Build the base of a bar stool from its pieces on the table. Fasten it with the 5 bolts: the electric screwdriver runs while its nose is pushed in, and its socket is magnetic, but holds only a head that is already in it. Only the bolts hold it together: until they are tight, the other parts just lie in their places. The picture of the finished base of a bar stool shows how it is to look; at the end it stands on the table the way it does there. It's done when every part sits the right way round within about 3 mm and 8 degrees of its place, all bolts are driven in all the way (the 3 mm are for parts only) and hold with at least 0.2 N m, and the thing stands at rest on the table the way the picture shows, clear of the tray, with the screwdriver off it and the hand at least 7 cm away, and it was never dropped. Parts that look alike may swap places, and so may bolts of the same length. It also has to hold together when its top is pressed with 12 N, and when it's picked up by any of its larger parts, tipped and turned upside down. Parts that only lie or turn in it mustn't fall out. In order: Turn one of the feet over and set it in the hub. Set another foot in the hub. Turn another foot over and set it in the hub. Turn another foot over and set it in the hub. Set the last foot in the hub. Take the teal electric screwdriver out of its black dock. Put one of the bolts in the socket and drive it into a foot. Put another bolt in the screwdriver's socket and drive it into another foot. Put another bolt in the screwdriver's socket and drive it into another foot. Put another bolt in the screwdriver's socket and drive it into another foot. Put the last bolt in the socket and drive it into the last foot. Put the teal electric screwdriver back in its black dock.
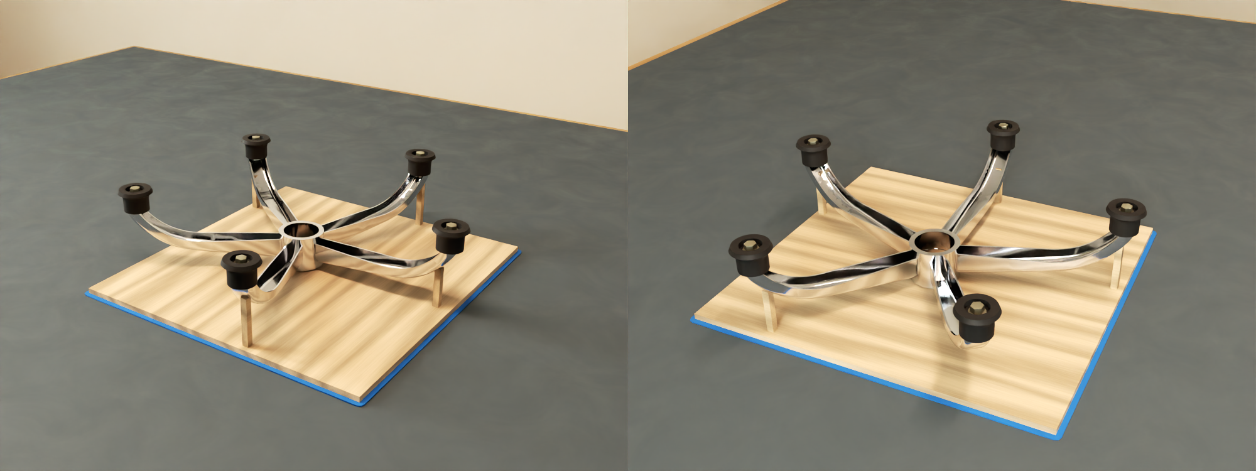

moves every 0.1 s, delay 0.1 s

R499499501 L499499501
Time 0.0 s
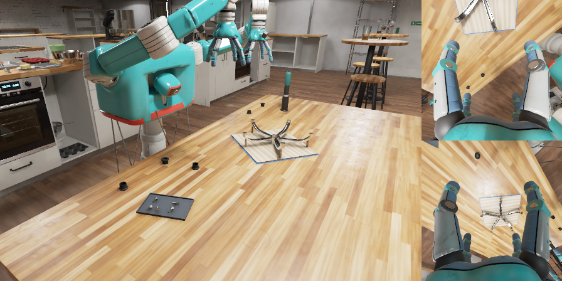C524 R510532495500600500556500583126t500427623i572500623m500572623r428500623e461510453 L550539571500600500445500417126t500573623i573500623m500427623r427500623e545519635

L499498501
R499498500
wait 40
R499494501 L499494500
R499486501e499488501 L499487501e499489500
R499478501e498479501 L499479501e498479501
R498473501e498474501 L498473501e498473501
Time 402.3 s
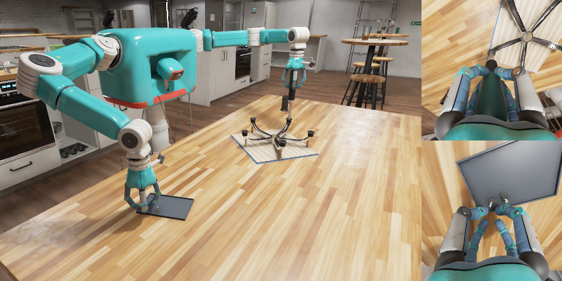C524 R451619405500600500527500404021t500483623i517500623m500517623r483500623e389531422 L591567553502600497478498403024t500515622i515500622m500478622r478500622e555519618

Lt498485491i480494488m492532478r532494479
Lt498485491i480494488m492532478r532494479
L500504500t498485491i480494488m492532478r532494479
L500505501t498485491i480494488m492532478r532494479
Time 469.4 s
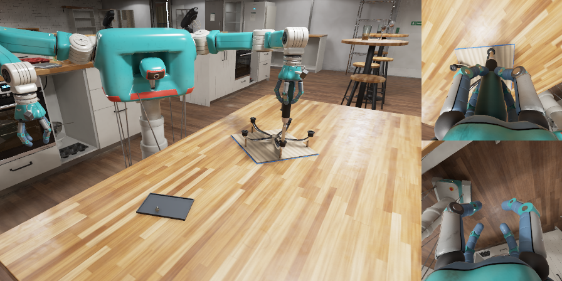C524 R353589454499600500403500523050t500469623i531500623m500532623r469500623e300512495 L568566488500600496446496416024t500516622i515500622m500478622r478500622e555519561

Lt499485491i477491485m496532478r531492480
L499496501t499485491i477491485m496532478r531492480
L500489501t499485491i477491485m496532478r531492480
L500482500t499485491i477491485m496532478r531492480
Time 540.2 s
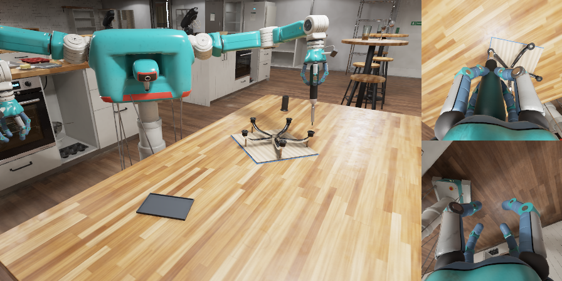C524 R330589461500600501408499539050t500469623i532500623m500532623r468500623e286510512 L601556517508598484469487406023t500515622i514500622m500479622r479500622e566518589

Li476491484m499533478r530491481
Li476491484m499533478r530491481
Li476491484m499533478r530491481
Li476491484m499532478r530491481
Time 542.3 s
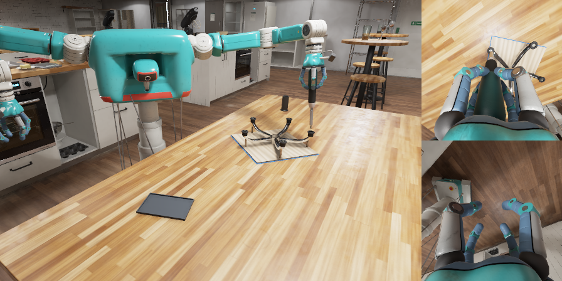C524 R330589461500600501408499539050t500469623i532500623m500532623r468500623e286510512 L600560518508598484469487406023t500515622i514500622m500479622r479500622e566518592

L500502501i476491484m499533478r530491481
L501502501i476491484m499533478r530491481
L501502501i476491484m499532478r530491481
L500502501i476491484m499532478r530491481
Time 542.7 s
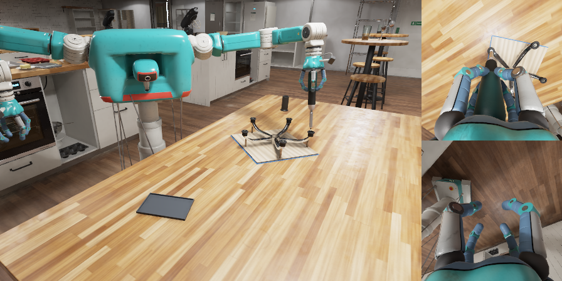C524 R330589461500600501408499539050t500469623i532500623m500532623r468500623e286510512 L601562518508598484469487406023t500515622i514500622m500479622r479500622e566519592

L500503500i476491484m499533478r530491481
L500502500i476491484m499533478r530491481
L500501500i476491484m499533478r530491481
L499498501i476491484m499533478r530491481
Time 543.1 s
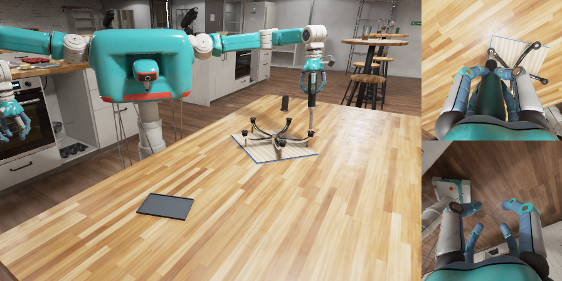C524 R330589461500600501408499539050t500469623i532500623m500532623r468500623e286510512 L601564518508598484469487406023t500515622i514500621m500479622r479500622e566519592

Li476491484m499532478r530491481
Li476491484m499532478r530491481
Li476491484m499533478r530491481
Li476491484m499533478r530491481
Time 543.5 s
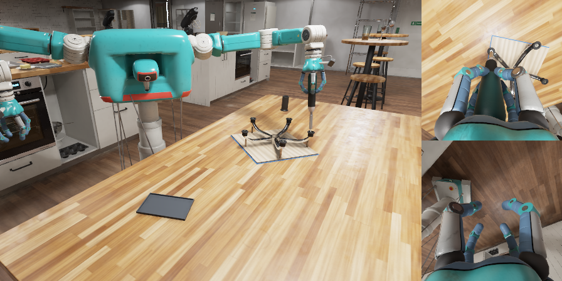C524 R330589461500600501408499539050t500469623i532500623m500532623r468500623e286510512 L601564518508598484469487406023t500515622i514500622m500479622r479500622e566519592

Li476491484m499533478r530491481
Li476491484m499532478r530491481
Li476491484m499532478r530491481
Li476491484m499533478r530491481
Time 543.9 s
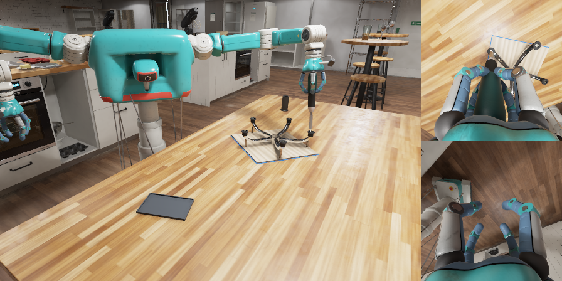C524 R330589461500600501408499539050t500469623i532500623m500532623r468500623e286510512 L601564518508598484469487406023t500515622i514500622m500479622r479500622e566519592

Li476491484m499533478r530491481
Li476491484m499533478r530491481
Li476491484m499532478r530491481
Li476491484m499532478r530491481
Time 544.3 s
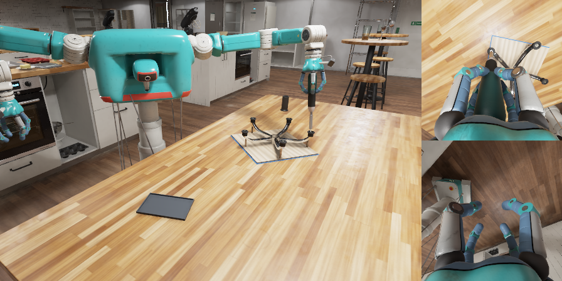C524 R330589461500600501408499539050t500469623i532500623m500532623r468500623e285510512 L601564518508598484469487406023t500515622i514500622m500479622r479500622e566519592

Li476491484m499533478r530491481
L500497501i476491484m499533478r530491481
Li476491484m499533478r530491481
L500498502i476491484m499532478r530491481
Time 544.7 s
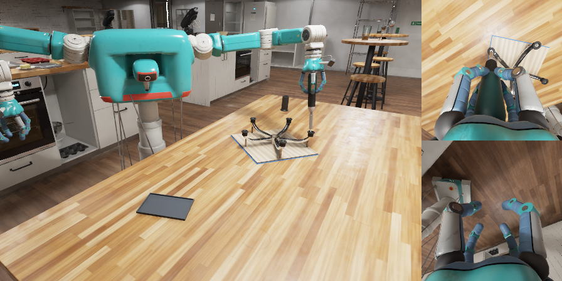C524 R330589461500600501408499539050t500469623i532500623m500532623r468500623e285510512 L601564518508598484469487406023t500515622i514500622m500479622r479500622e566519592

Li476491484m499533478r530491481
L499498502i476491484m499533478r530491481
Li476491484m499533478r530491481
Li476491484m499533478r530491481
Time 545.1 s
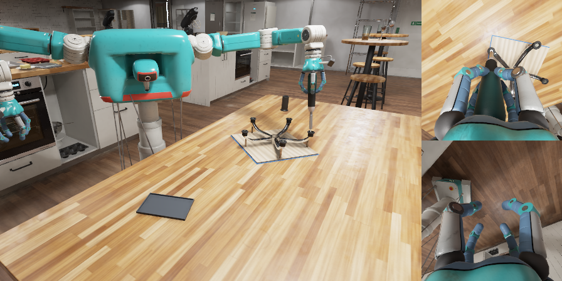C524 R330589461500600501408499539050t500469623i532500623m500532623r468500623e285510512 L600564519508598484469487406023t500515622i514500622m500479622r479500622e566519593

L502497500502500501500i476491484m499533478r530491481
L504497497503500503500i476491484m499533478r530491481
L505497493504500504500i476491484m499532478r530491481
L504497492505500503500i476491484m499532479r530491481
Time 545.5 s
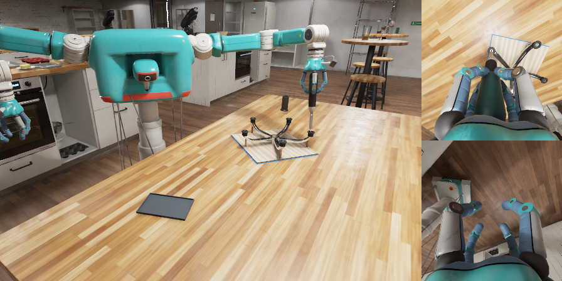C524 R330589461500600501408499539050t500469623i532500623m500532623r468500623e286510512 L602564518505599487470489405023t500515622i514500621m500479622r479500622e566521590

L503498491505500502500i476491484m499532479r530491481
L502497492505500502500i476491484m499532479r530491481
L502497493504500502500i476491484m499532479r530491481
L501498495503500502500i476491484m499532478r530491481
